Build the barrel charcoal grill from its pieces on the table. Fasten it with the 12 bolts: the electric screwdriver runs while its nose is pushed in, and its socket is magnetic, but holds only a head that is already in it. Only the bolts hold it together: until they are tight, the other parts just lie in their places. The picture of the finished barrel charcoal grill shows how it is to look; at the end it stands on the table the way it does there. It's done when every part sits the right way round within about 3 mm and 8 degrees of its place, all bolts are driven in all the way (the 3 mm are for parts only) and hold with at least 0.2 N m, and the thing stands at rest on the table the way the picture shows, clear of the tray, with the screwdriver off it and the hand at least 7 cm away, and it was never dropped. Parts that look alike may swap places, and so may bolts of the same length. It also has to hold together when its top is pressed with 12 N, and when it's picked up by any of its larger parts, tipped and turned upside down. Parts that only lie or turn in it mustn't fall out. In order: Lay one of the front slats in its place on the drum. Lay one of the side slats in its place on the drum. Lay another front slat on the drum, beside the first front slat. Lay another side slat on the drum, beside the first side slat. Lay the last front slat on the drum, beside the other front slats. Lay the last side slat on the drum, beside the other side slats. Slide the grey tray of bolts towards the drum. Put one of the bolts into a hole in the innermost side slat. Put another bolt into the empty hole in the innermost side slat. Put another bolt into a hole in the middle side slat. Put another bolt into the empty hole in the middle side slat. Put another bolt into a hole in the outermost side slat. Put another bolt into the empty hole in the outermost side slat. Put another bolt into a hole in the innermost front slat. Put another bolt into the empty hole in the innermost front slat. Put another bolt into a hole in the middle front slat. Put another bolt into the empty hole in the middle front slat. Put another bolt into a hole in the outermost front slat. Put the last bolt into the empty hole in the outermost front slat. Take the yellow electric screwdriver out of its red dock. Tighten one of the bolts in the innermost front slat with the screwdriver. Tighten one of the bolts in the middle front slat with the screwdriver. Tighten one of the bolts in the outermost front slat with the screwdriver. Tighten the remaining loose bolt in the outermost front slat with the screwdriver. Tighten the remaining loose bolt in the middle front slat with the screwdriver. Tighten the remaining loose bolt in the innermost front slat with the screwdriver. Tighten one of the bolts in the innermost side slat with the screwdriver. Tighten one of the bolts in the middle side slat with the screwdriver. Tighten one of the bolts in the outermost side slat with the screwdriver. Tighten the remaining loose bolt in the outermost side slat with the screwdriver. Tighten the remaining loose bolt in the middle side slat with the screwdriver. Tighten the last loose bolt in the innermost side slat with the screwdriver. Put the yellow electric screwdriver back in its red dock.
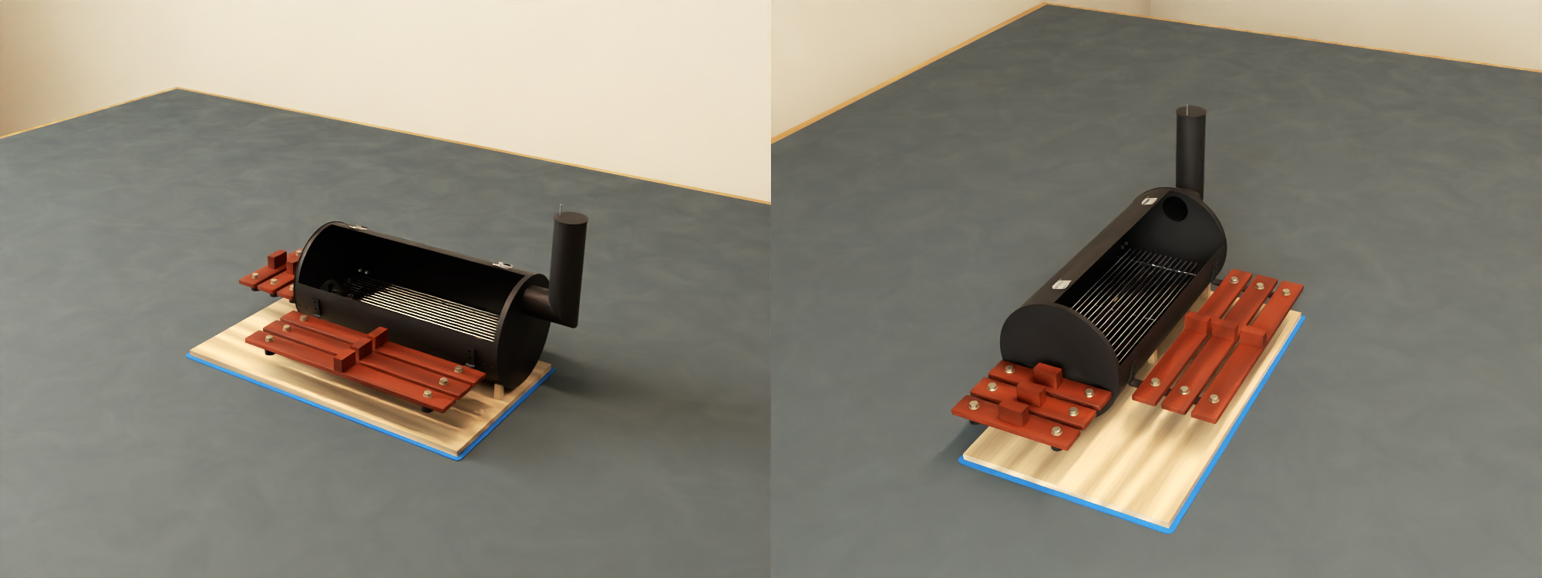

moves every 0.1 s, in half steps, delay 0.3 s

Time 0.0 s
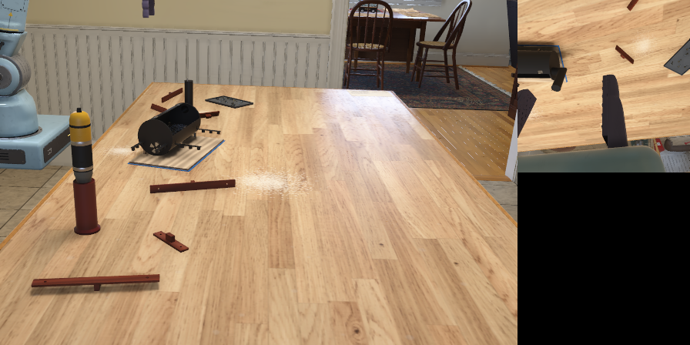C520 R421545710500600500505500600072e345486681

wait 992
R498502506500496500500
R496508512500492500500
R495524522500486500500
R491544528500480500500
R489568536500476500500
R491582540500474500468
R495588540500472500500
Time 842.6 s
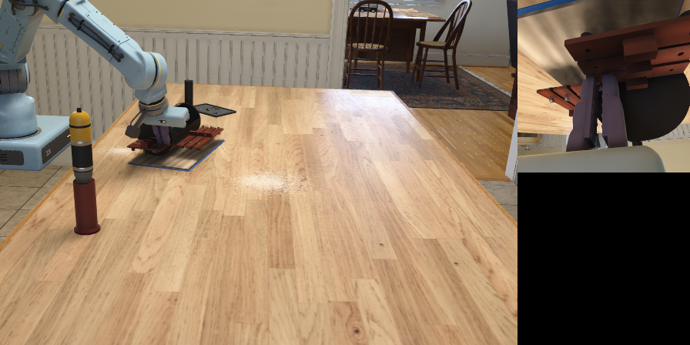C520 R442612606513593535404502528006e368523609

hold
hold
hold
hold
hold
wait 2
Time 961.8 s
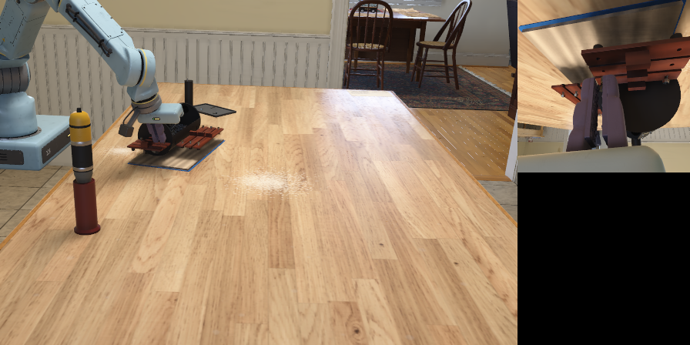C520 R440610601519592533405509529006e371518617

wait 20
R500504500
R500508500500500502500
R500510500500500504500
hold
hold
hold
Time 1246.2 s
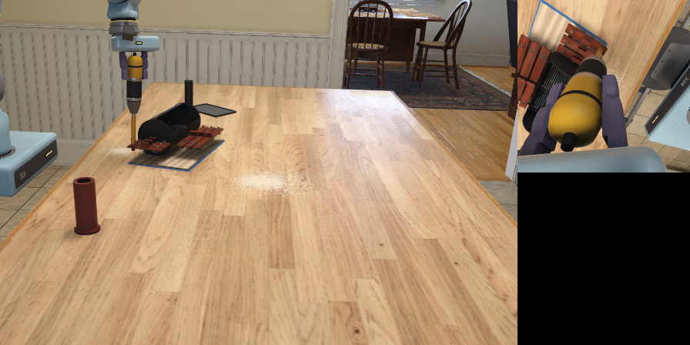C520 R423572597507597479412496452036e347487619

R496510500500500498500
R496510500500500496500
R496510502
R496510502498500498500
R496510502500500496500
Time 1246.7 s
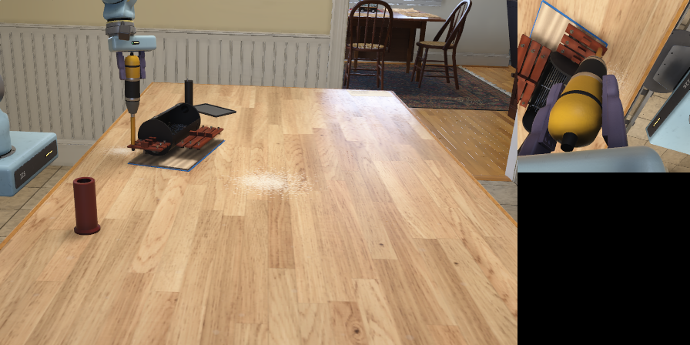C520 R422572597510597478412498452036e345487620

R496510502
hold
R500510500500500500500
R500510500
hold
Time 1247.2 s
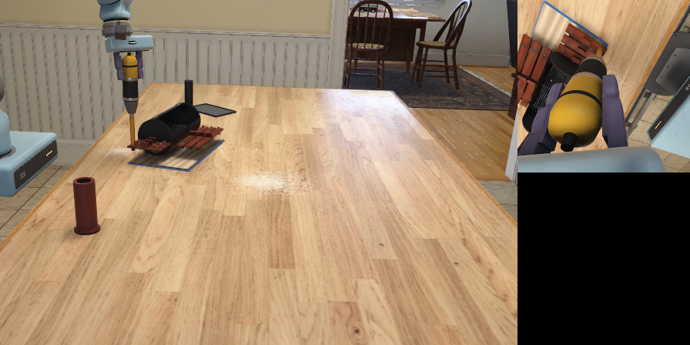C520 R421572598513596477412500452036e342486621

hold
hold
R500510500
hold
hold
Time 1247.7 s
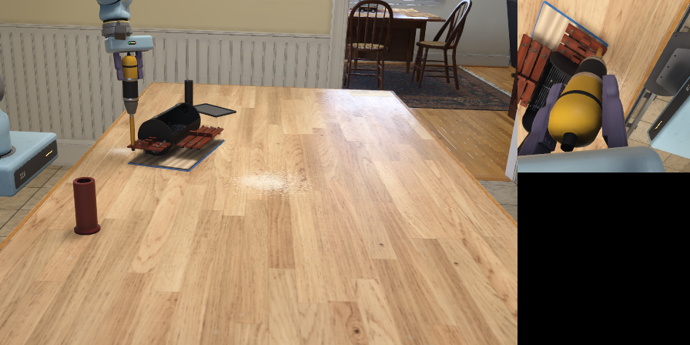C520 R421572598513596477412500452036e342486621

R502510500
hold
hold
R500510500
hold
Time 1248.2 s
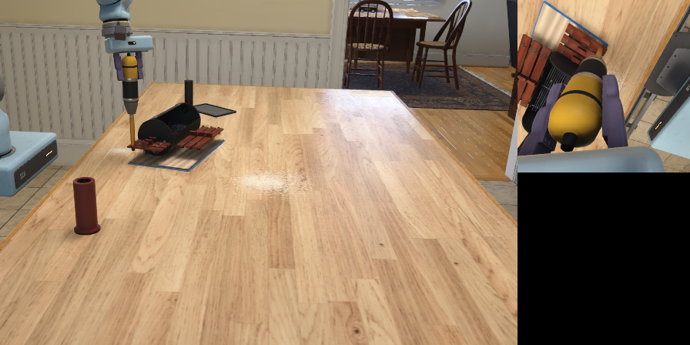C520 R421572598513596477412500452036e342486621

R500510500
hold
hold
hold
R500510500
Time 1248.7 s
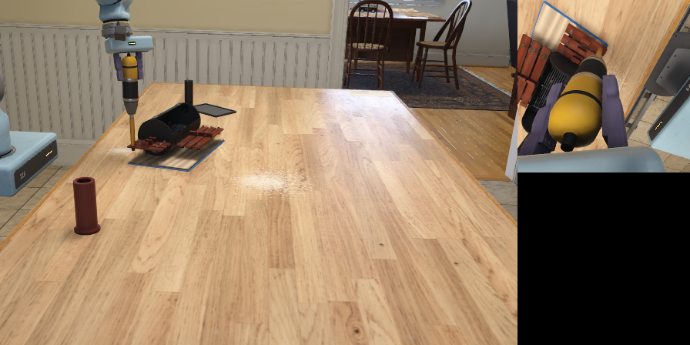C520 R421573598513596477412501452036e342486621

hold
R502510500
hold
hold
R500512500
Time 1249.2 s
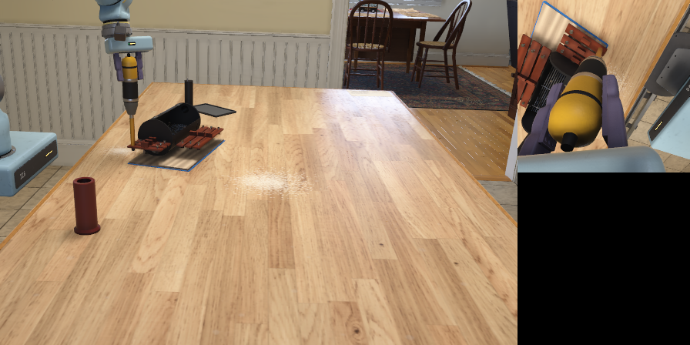C520 R421573598513596477412501452036e342486621

R500510500
hold
hold
hold
hold
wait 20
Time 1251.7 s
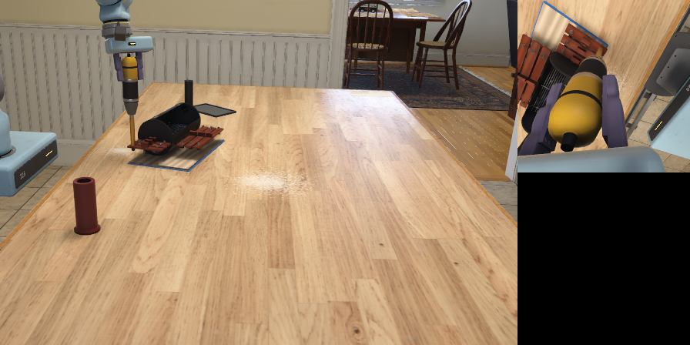C520 R421573598513596477412500452036e342486621

hold
hold
hold
hold
hold
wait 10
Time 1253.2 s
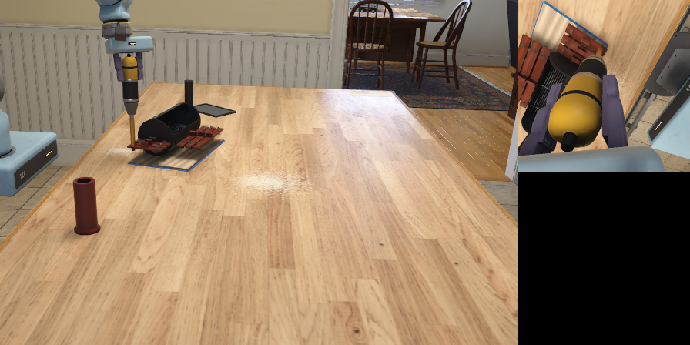C520 R421573598513596477412500452036e342486621

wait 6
R500506500
R500500500
R500492500
R504480500
R508468498
R522460495
R538460491500502500500e524506501
R550470490
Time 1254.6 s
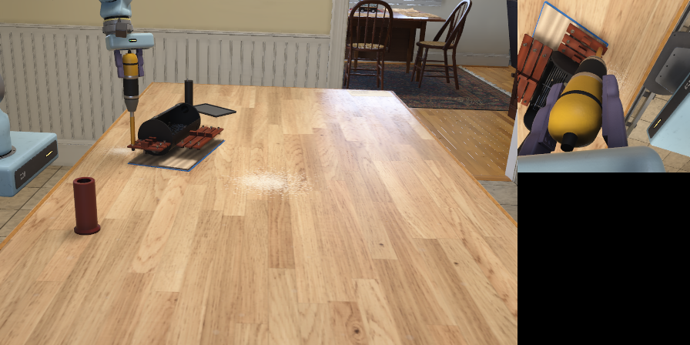C520 R421570598512597477412500452036e342486621

R554478490
R544488491
R530496495
R516498497
hold
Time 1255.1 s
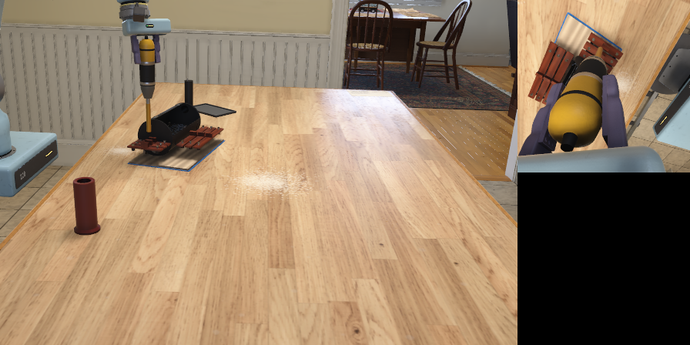C520 R433562595512597477412500453036e349488620

hold
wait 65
R500500500
R504512502498500502500
R512530502494500506500
R516540503494500506500
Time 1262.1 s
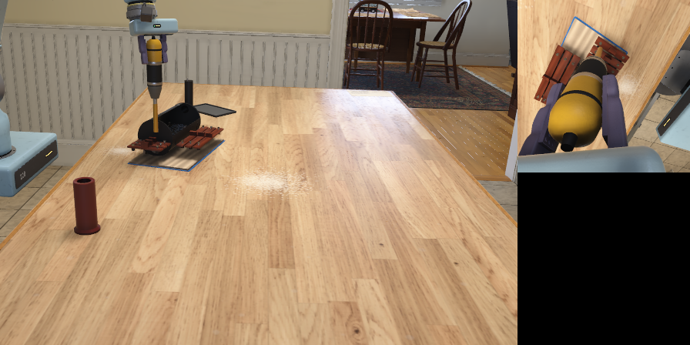C520 R436562595512596477412500453036e352489619

R510528504496500504500
R502508502
hold
R500498500
hold
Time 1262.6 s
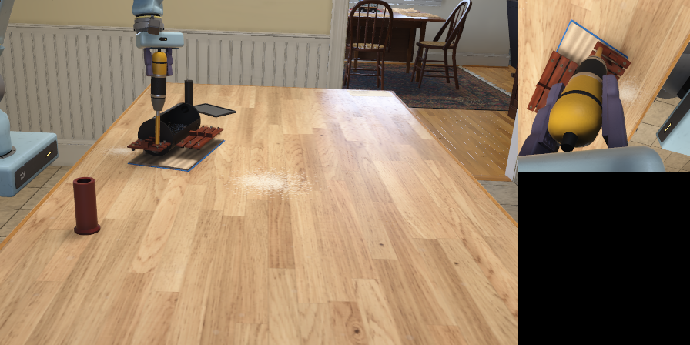C520 R438569595508596473412494453036e358492619

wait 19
R500500500
R500504500
R500508500
R498510500
R498512500
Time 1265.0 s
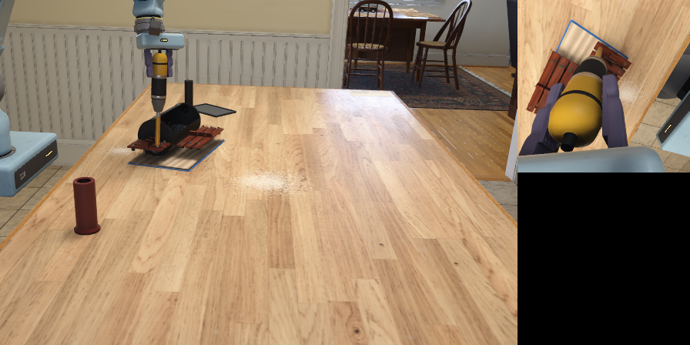C520 R438570595508596473412494453036e358492619

R500514500
hold
hold
R500510500
hold
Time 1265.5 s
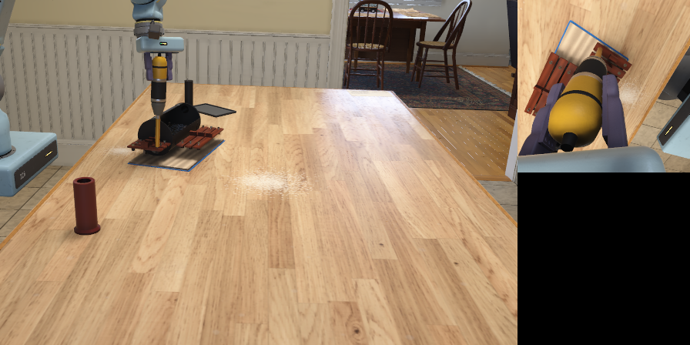C520 R438571595508596473412494453036e359492619

hold
R498512498502500498500
hold
R498510496504500498500
R498512496
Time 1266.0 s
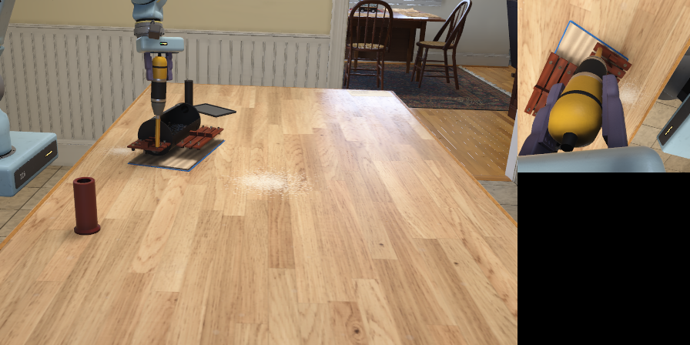C520 R438571595508596473412494453036e359492619

R496512498502500496500
R496510498502500498500
R498510496504500498500
R498512496
R496512498502500498500
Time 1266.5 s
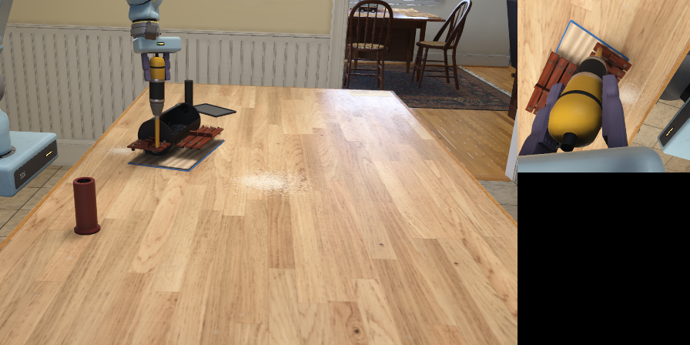C520 R437572595511596474412497452036e357491618

R498510498502502498500
R498510498
hold
R500512500
hold
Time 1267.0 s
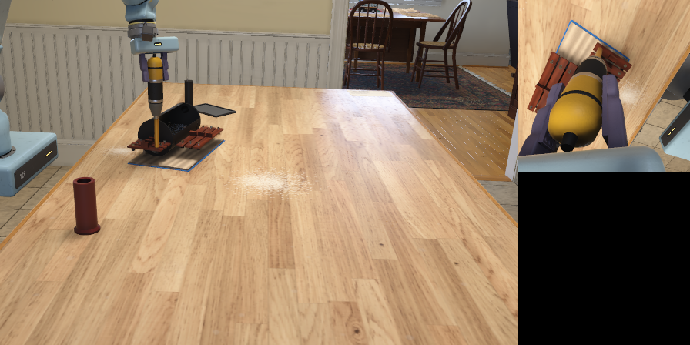C520 R436572594513596476412500453036e356491618

hold
hold
hold
hold
hold
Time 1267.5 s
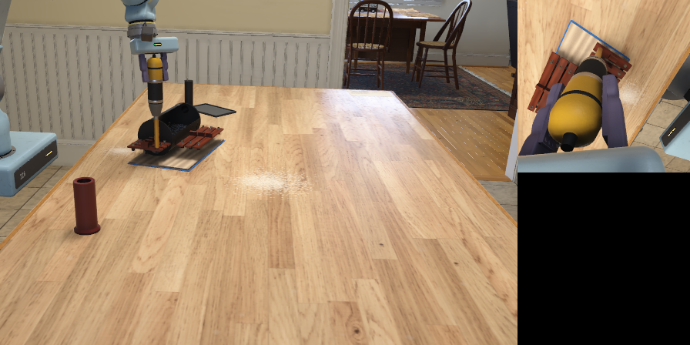C520 R436572594513596476412500453036e356491618

hold
hold
R500512500
hold
hold
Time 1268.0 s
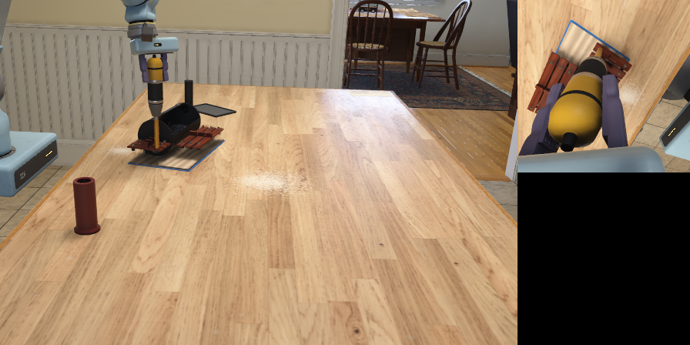C520 R436572594513596476412500453036e356491618

hold
hold
hold
hold
R500512500
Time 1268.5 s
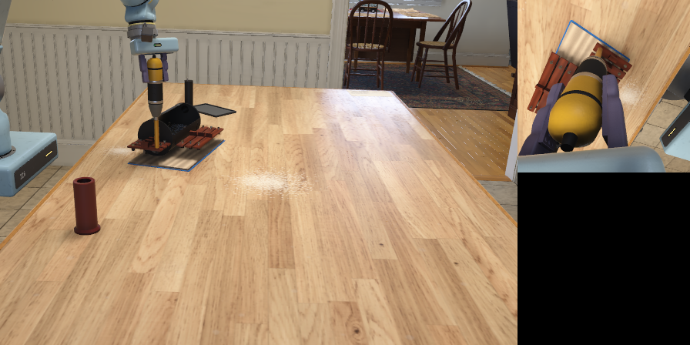C520 R436572594513596476412500453036e356491618

hold
hold
hold
hold
hold
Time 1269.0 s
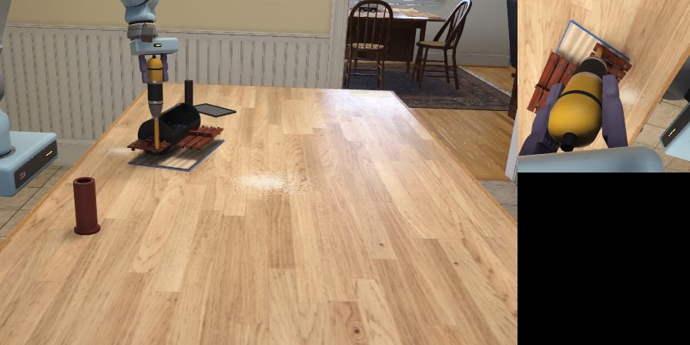C520 R436573594513596476412500453036e356491618

R502512500
hold
hold
hold
hold
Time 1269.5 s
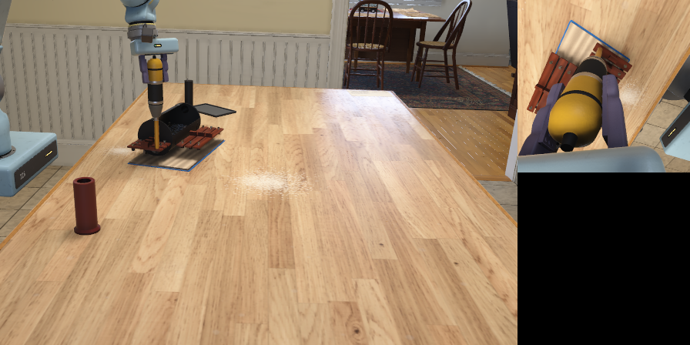C520 R436573594513596476412500453036e356491618

hold
hold
hold
Re502502490
hold
hold
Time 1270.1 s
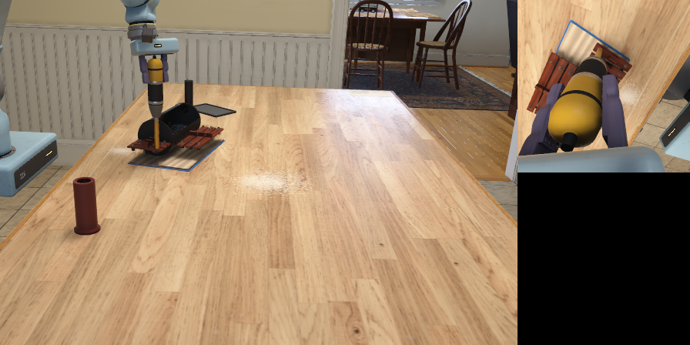C520 R436573594513596476412500453036e356491618

hold
hold
hold
hold
hold
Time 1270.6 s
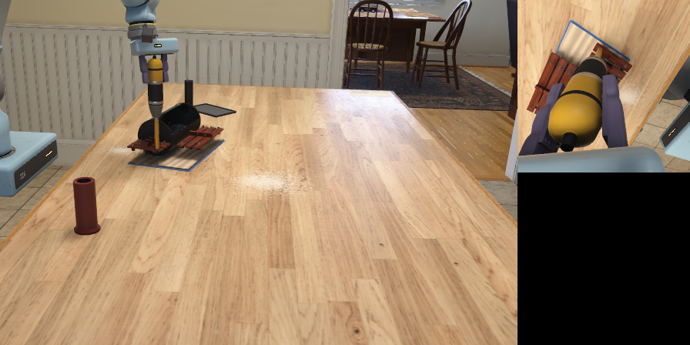C520 R436573594513596476412500453036e356491617

hold
hold
hold
hold
hold
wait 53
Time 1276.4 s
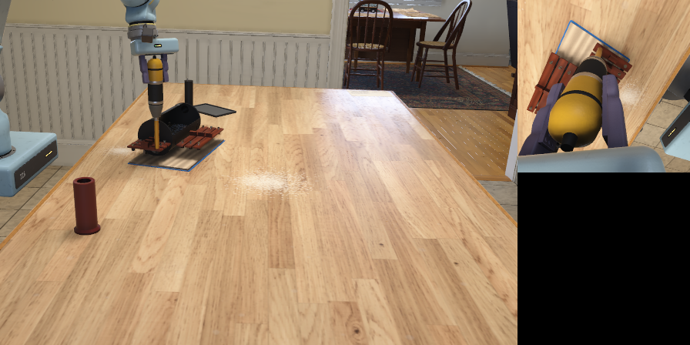C520 R436573594513596476412500453036e356491617

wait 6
R500508500
R500504500
R500498500
R500490502
R500476508
R500460514
R503454520502498500500
R507464522
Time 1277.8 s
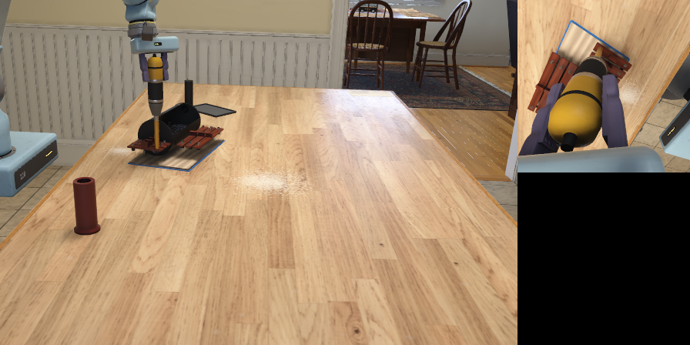C520 R436571594512596476412500453036e355491617

R507474522
R503484518
R502492508
hold
hold
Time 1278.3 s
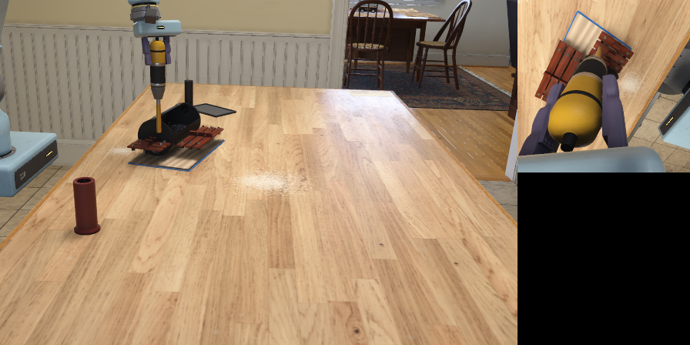C520 R437562599512596477412500452036e353490619

hold
hold
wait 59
R498506504498500498500
R498520508494500498500
R498534514490500498500
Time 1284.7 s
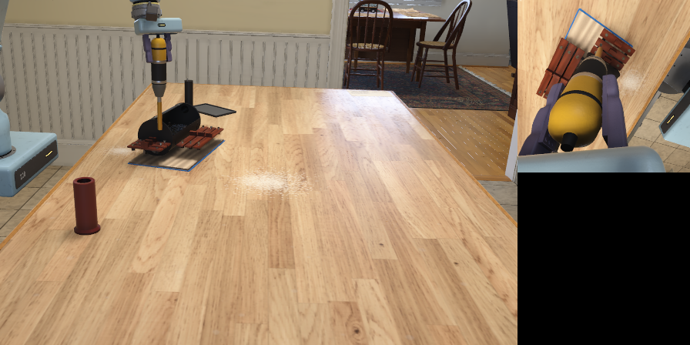C520 R437562600512596477412500452036e353490619

R500534514488500498500
R498522510
hold
hold
hold
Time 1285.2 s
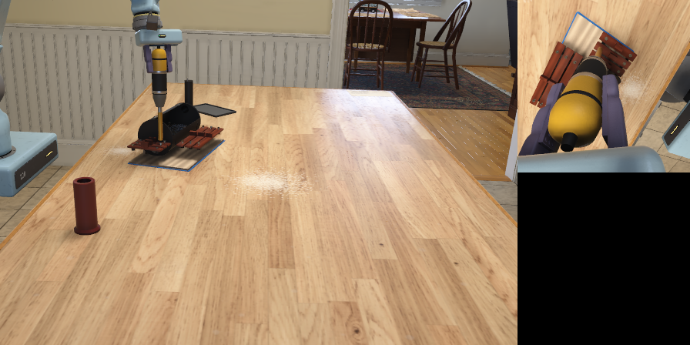C520 R437569602513594469412497453036e355490621

hold
R500498500
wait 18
R500500500
R500506500
R500510502
R500512502
R498512500500500500500
R500512500
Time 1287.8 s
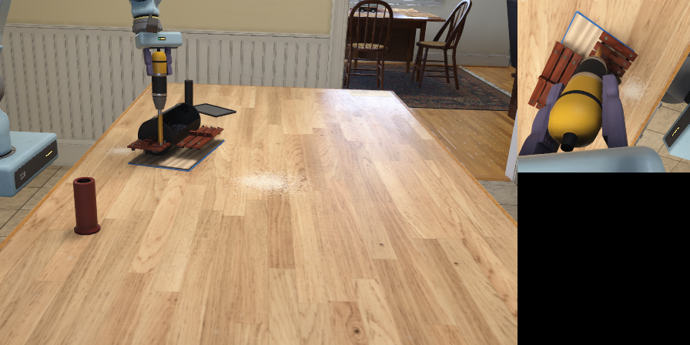C520 R437570602513594469412497453036e355490621

R500508500
hold
R500510500
hold
R502510498
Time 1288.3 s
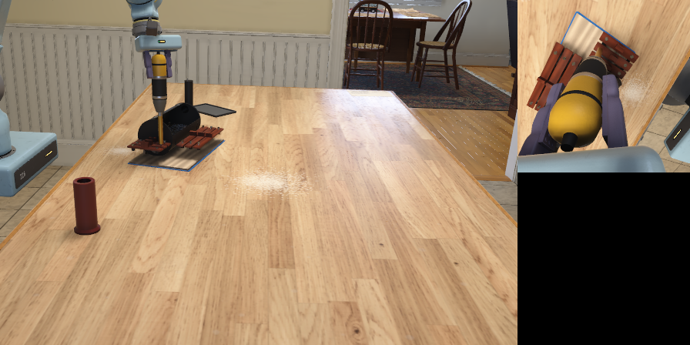C520 R437571603514594469412497452036e356490621

R502510496504500502500
R502510494
R500512492504500500500
R502512492504502502500
R502510492506502502500
